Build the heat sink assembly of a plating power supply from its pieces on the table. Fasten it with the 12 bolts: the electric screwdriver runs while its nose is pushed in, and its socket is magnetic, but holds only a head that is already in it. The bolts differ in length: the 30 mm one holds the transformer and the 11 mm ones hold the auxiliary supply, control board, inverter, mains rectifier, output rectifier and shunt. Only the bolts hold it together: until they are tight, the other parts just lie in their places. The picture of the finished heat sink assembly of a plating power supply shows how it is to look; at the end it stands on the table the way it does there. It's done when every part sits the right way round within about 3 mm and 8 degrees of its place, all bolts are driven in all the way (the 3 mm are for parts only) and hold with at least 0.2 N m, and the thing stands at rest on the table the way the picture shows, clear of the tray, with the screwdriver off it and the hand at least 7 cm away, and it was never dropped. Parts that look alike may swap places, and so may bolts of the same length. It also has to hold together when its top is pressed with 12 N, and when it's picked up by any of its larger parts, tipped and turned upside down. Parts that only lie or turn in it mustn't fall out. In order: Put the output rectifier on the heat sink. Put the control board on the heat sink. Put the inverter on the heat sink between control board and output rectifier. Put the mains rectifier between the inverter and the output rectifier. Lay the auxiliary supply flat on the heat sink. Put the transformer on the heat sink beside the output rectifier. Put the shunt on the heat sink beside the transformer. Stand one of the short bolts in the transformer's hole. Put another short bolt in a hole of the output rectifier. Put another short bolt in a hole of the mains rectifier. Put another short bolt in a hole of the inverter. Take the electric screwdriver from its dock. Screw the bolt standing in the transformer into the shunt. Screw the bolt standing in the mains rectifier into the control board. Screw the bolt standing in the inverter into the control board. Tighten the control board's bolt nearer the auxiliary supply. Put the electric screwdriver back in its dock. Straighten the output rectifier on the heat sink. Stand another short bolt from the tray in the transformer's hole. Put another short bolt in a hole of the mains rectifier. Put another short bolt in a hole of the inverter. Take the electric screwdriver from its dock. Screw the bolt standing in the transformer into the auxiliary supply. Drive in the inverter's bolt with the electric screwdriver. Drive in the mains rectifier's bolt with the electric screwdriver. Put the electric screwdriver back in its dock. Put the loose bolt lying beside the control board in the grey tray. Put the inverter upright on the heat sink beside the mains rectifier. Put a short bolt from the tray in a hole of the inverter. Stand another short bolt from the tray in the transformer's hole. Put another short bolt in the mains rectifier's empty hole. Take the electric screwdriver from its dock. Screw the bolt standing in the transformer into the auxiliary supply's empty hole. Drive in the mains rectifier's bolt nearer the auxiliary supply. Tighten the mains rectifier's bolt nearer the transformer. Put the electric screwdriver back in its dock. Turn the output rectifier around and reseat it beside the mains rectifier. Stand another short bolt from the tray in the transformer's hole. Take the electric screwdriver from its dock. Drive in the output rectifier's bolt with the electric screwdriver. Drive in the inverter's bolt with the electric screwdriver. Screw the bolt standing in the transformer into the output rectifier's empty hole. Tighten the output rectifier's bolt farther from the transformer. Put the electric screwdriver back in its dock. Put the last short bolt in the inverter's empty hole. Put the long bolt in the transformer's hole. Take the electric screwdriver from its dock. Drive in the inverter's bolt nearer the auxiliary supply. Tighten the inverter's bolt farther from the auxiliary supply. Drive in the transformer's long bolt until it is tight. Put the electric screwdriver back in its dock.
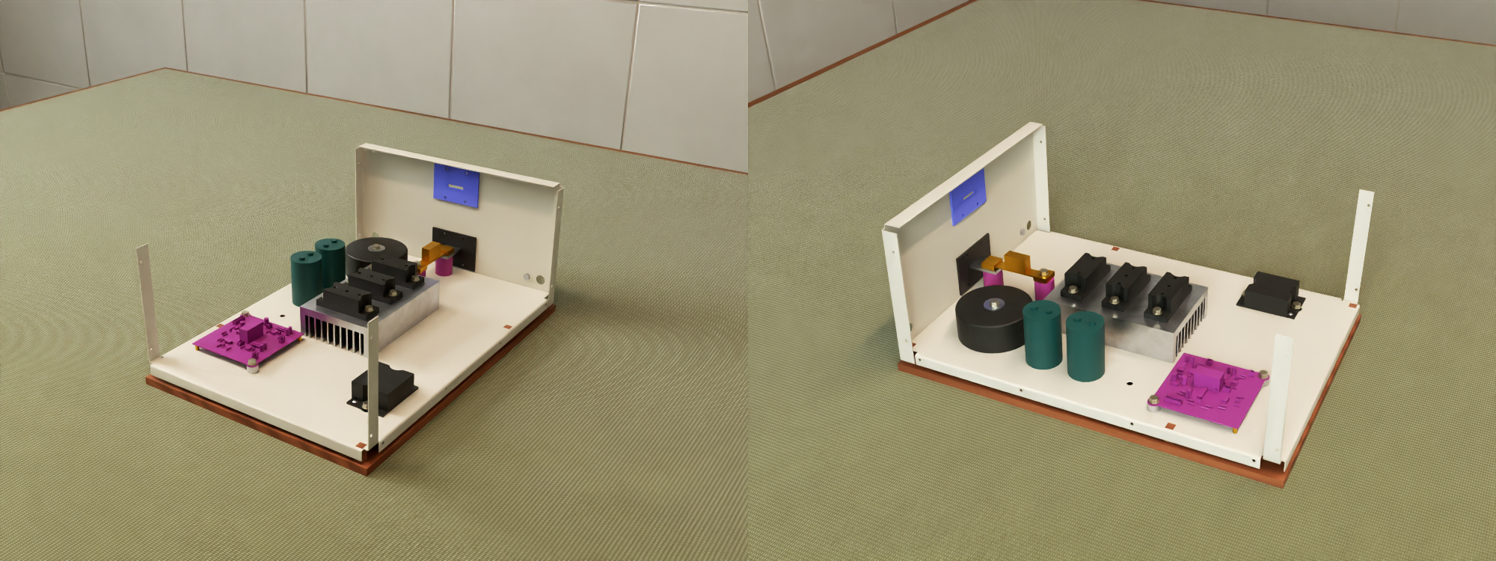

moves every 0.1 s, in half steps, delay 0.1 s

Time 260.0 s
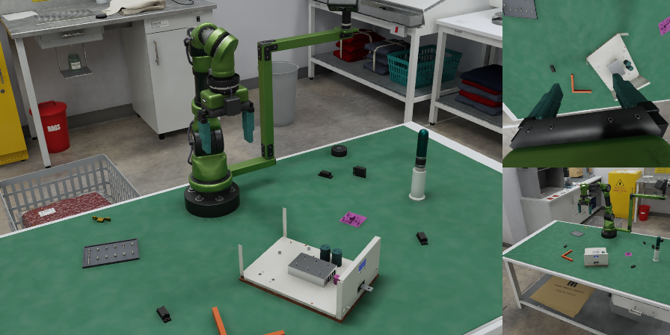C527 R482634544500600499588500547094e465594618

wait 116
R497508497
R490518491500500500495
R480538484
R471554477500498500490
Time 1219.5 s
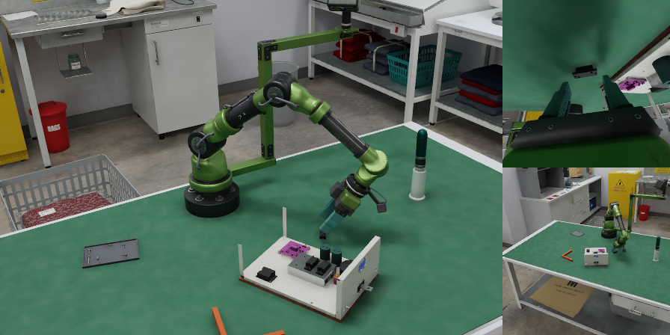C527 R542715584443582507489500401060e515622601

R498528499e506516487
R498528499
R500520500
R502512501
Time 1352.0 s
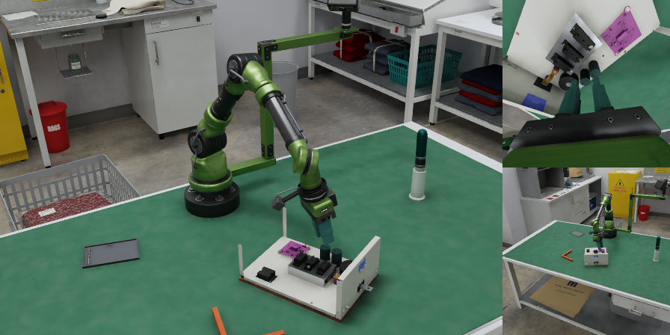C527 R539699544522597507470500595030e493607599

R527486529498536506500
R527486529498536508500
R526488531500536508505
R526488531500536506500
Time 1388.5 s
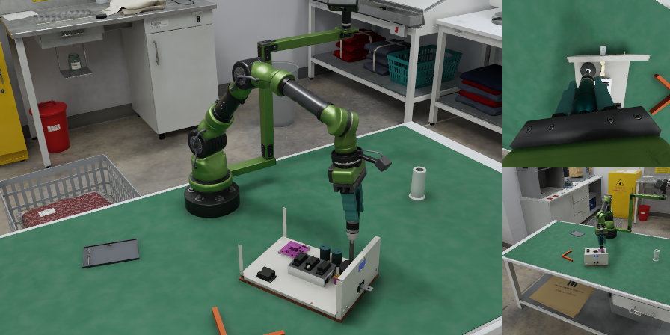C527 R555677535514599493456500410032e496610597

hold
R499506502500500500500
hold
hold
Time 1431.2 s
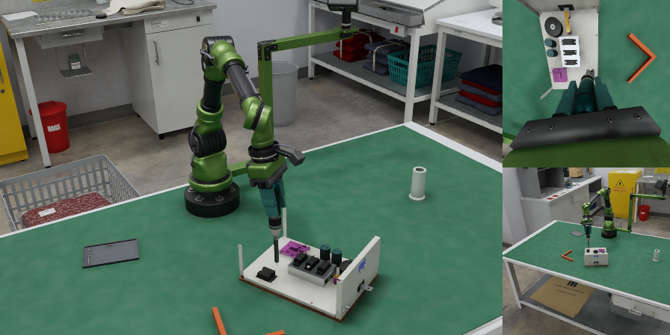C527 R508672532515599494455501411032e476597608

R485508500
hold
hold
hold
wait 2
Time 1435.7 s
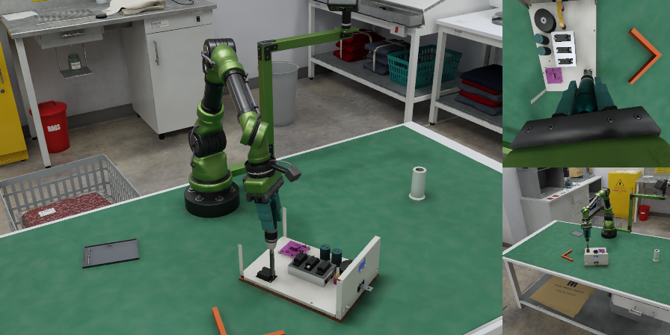C527 R507680531515599494455501411032e477598606

hold
hold
hold
hold
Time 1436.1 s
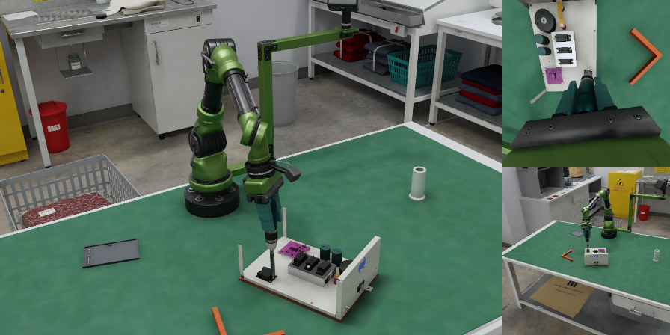C527 R507680531515599494455501411032e477598606

R501502498
R500504500
R498502499
hold
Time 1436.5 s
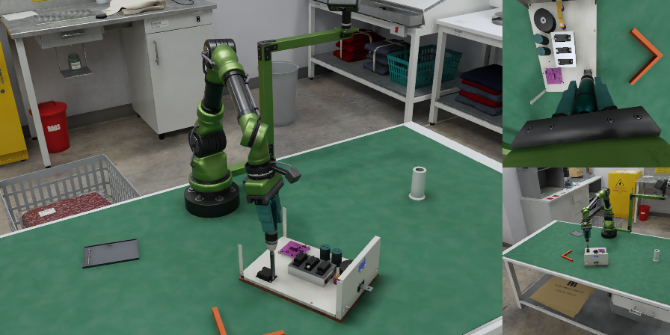C527 R507681531515599494455501411032e477599605

R500498500
hold
hold
hold
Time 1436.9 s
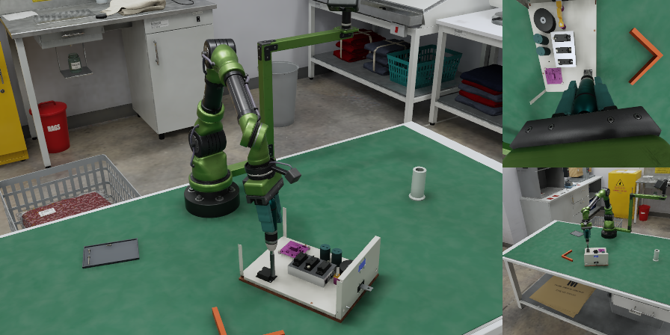C527 R507681531515599494455501411032e477599605

Re510502503
R500500500
R500504500
hold
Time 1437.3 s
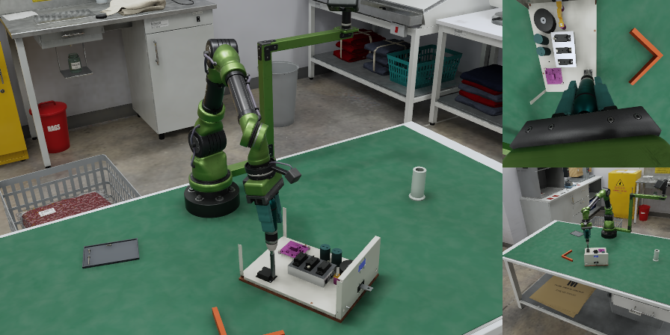C527 R507681531515599494455501411032e478599606

R500502500
hold
hold
R500500500
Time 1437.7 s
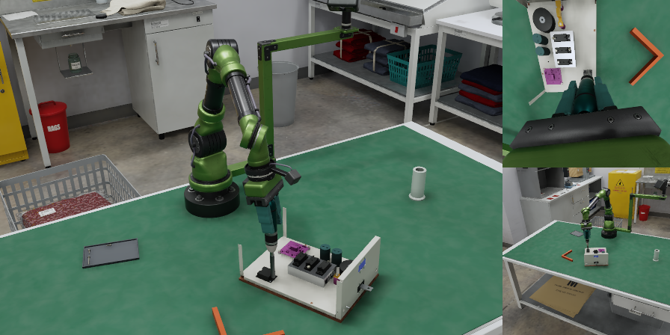C527 R507682531515599494455501411032e478599606

hold
hold
hold
hold
R498500501
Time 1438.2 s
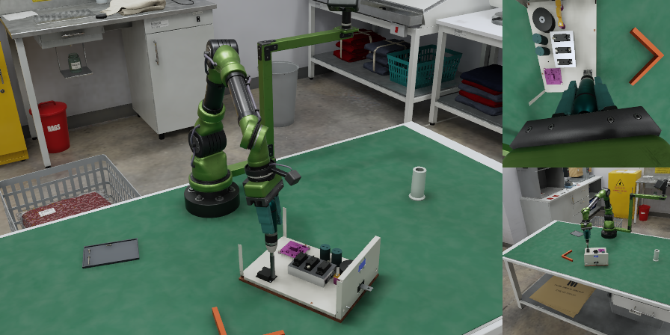C527 R507682531515599494455501411032e479599605

hold
hold
R499502502
hold
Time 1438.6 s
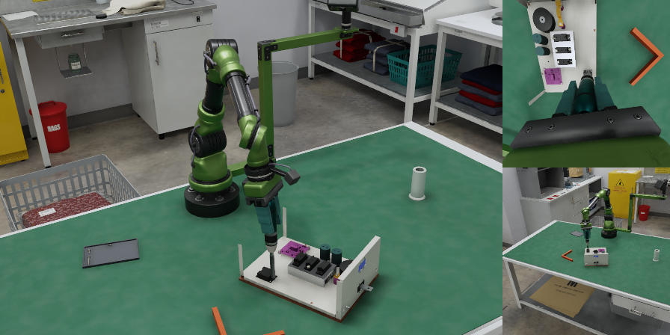C527 R507682531515599493455501411032e478599606

hold
hold
hold
hold
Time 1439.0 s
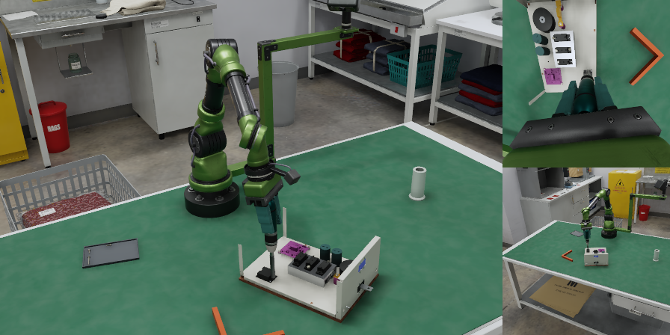C527 R507682531515599493455501411032e478599606

hold
hold
R498502499
R498500499
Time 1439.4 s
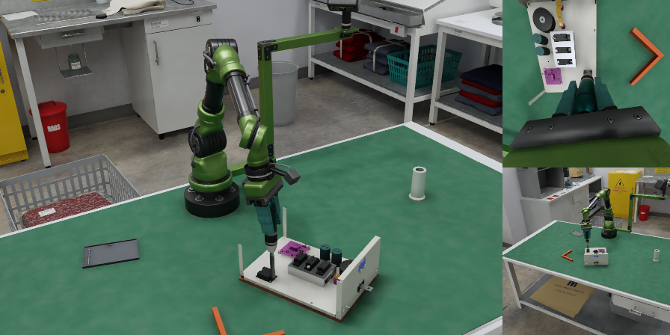C527 R507682531515599493455501411032e478599606

hold
R500500500
R502500501
hold
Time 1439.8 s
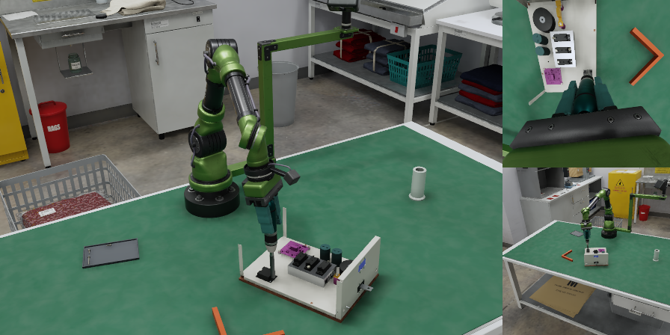C527 R507682531515599493455501411032e478599606

R501500502
R499500504
hold
R498500501
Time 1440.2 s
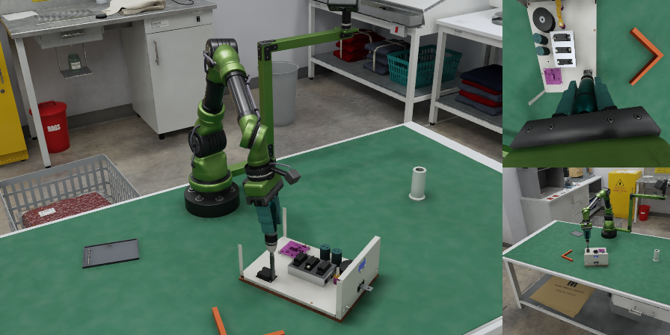C527 R507682532515599493455500411032e478599606

hold
R496500499
hold
R499500498
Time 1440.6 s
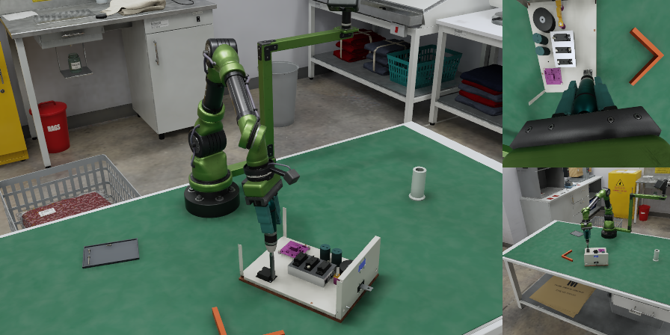C527 R506682531516599493455501411032e478598606

R500500500
hold
hold
hold
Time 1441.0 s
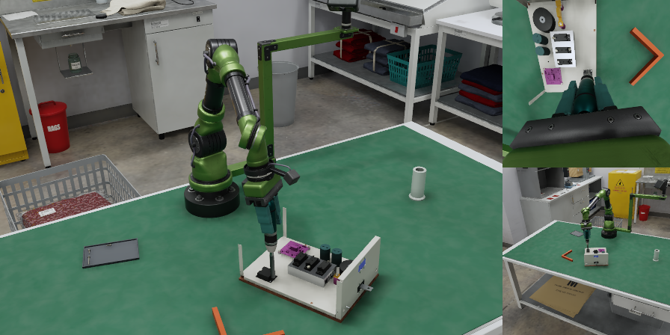C527 R506682531516599493455501411032e478599606

hold
hold
hold
hold
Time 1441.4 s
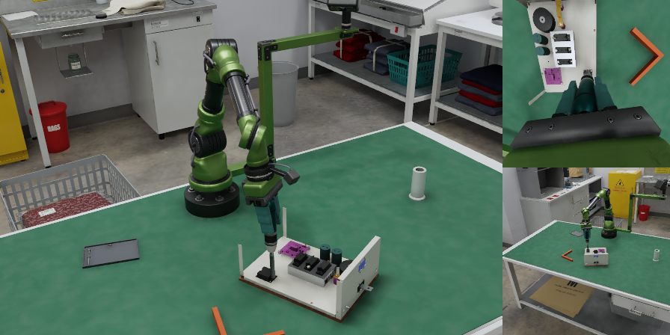C527 R506682531516599493455501411032e478599606

hold
R500504500
R500508500
R499512502
R499514502
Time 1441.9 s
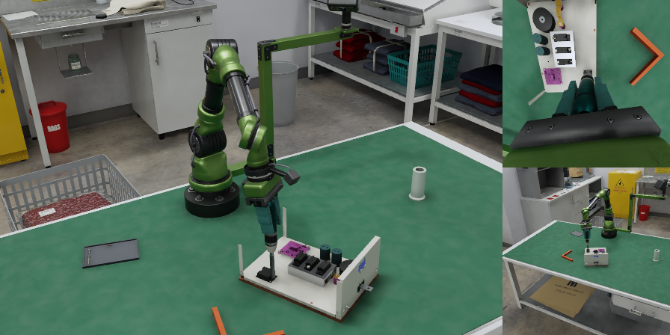C527 R507682531515599493455501411032e478599606

hold
R500510500
R499512502
R499512502
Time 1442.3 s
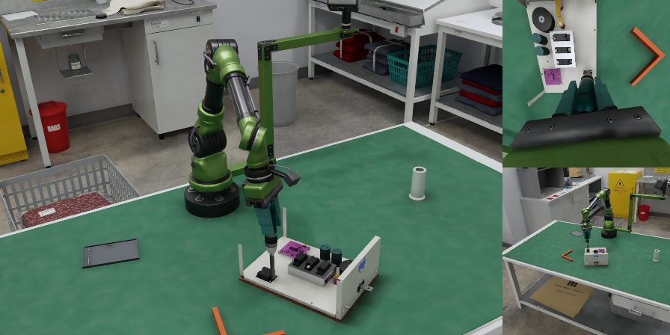C527 R507683531515599493455501411032e478599606

R499512502
hold
R499512502
hold
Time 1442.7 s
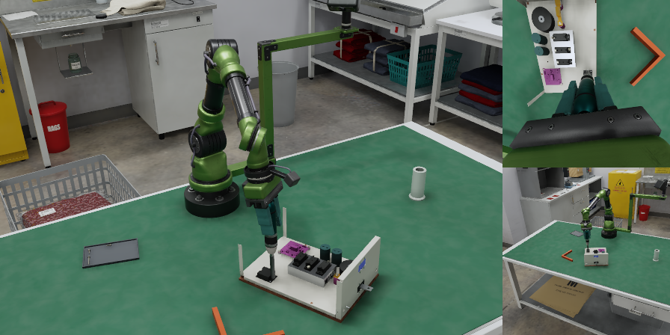C527 R507683531515599493455501411032e478599606

R499514502
hold
hold
R499512502
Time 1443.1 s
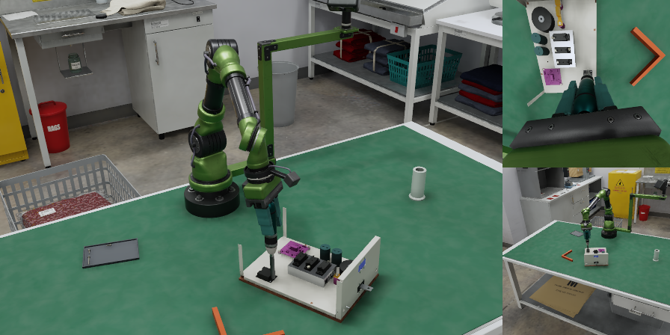C527 R507683531515599493455501411032e478599606

hold
hold
hold
R499512502
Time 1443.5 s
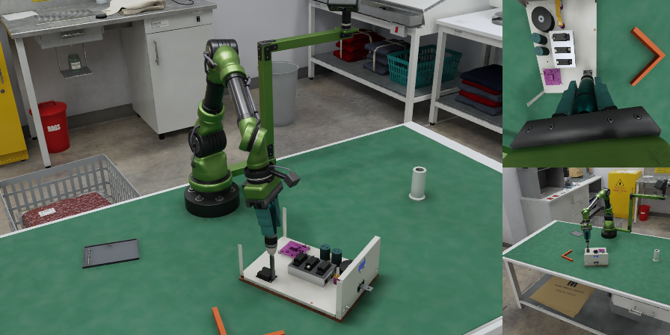C527 R507683531515599493455501411032e478599605

hold
hold
R499512502
hold
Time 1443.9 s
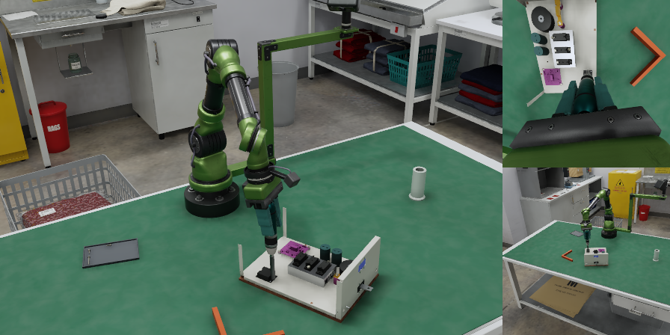C527 R507683531515599493455501411032e478599605

hold
R499512502
hold
hold
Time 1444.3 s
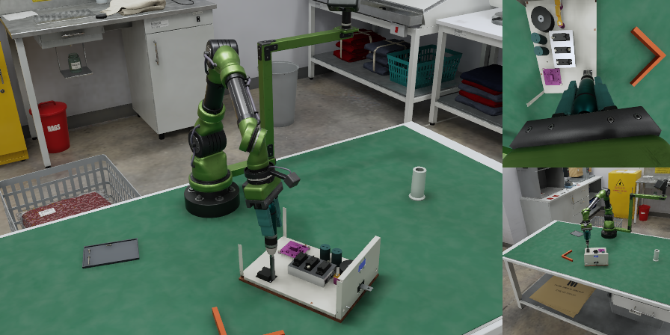C527 R507684531515599493455501411032e479599605

hold
R499512502
hold
hold
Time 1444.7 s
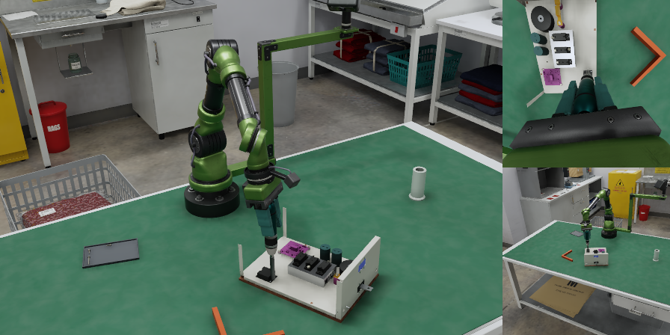C527 R507684531515599493455501411032e479599605

hold
hold
hold
hold
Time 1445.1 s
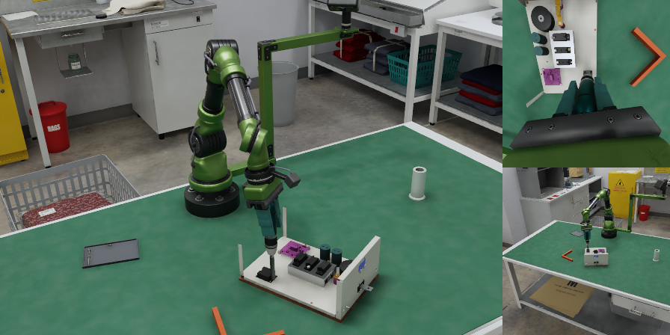C527 R507684531515599493456501410031e479599605

hold
Re517504499
R499498502
R499480502
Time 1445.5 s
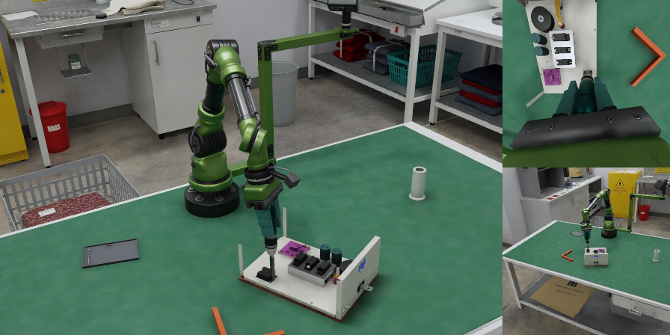C527 R507684531516599493455501411031e479599606

R499478502
hold
hold
hold
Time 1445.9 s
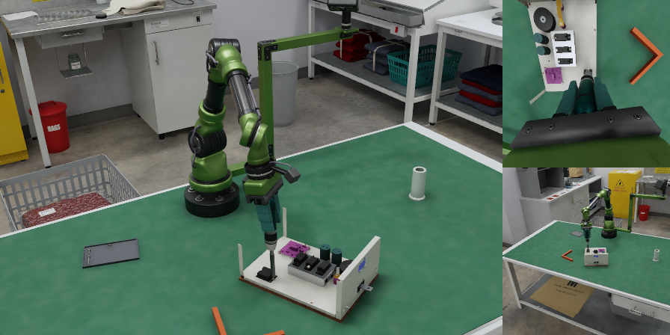C527 R507681532515599494455501411031e480599607

hold
hold
hold
hold
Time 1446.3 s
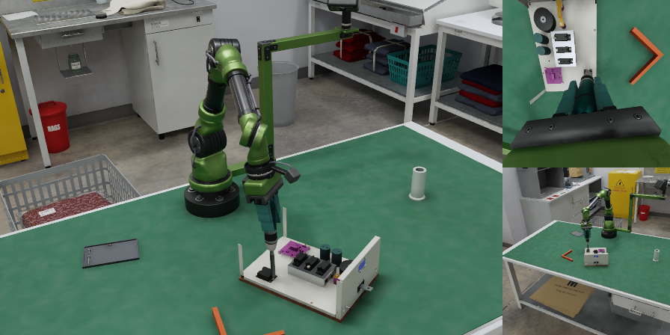C527 R507681532515599494455501411031e480599607

hold
hold
hold
hold
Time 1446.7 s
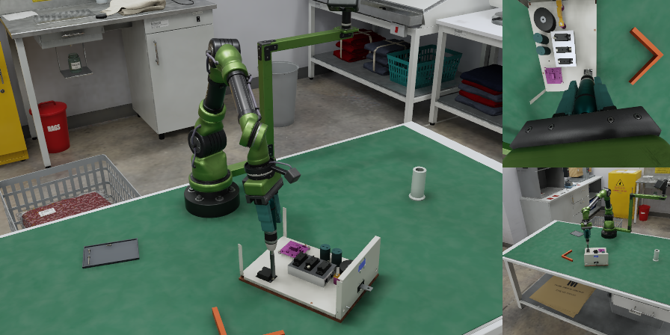C527 R507681532515599494455501411031e480599607

hold
hold
hold
hold
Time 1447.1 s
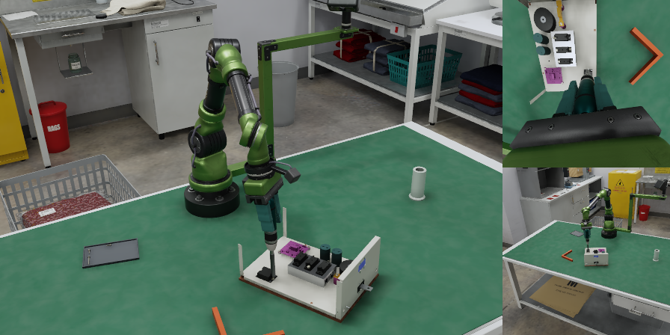C527 R507681532515599494455501411031e480599607

hold
hold
hold
hold
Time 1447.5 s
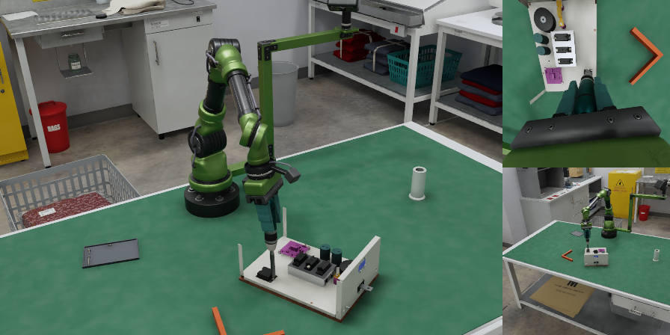C527 R507681532515599494455501411031e480599607

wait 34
R500496500
R498490499
R500484500
R502476501
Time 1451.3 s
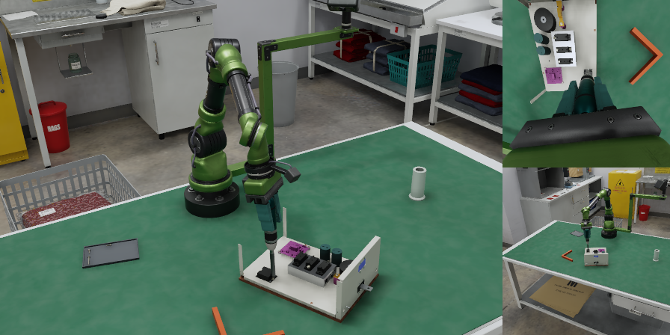C527 R507680532515599494455501411030e480599607

R508468500
R518454503
R532444505
R552442507
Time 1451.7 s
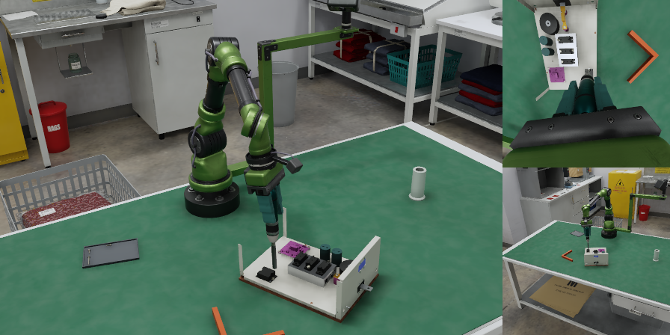C527 R508673532515599494455501411030e479598608

R572450511499498502500
R584470513
R586490511
R583506510
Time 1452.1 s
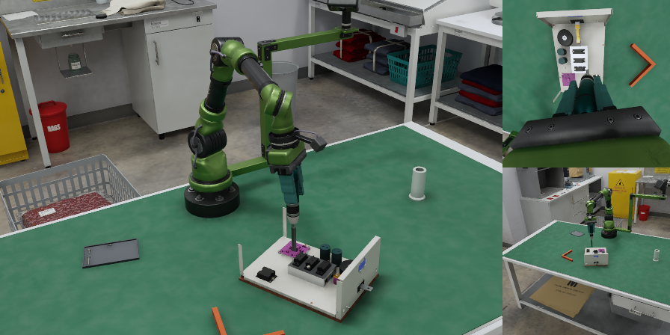C527 R522663534514599493456500410031e483599609

R572512509500500500500
R552512507
R530508503
hold
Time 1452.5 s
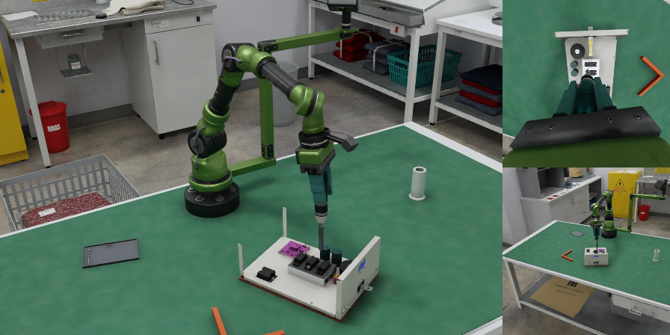C527 R537666536513599494456500410031e490602606

hold
R500498500
R500498500
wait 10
R502504501
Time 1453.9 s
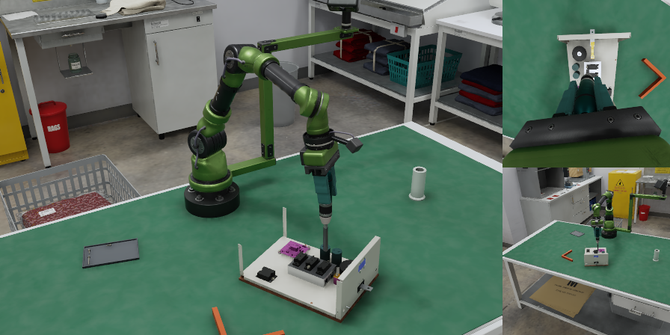C527 R539666536514599494456500410030e491603606

R504512501
R506520502
R506524500
R506522500
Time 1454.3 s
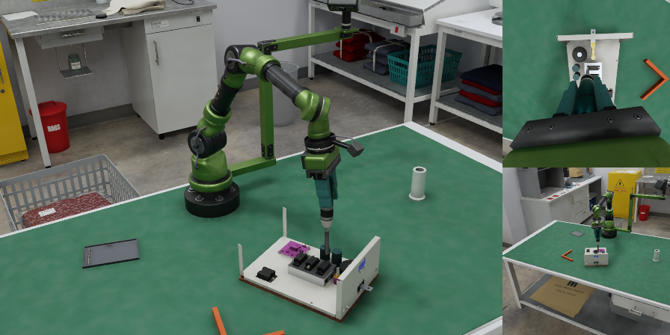C527 R540669536514599494456500410030e491603606

R506516500
hold
hold
hold
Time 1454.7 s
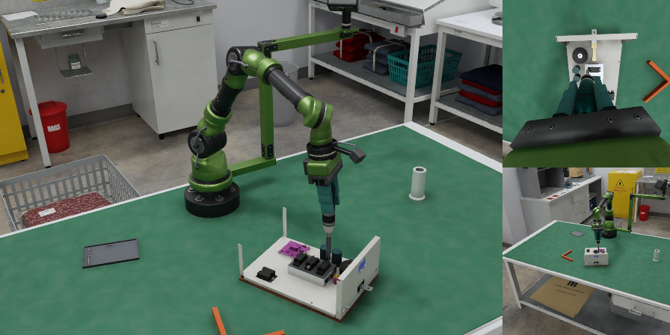C527 R541672536514599494456500410030e492604605

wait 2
R500500500
R500504500
R499504502
R499504502
R500502500
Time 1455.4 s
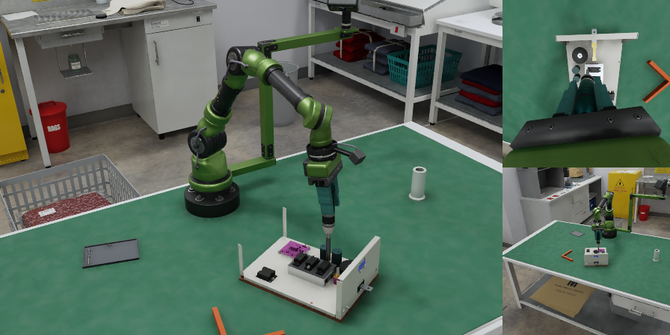C527 R541673536514599494456500410030e492604605

R500504500
hold
R500500500
hold
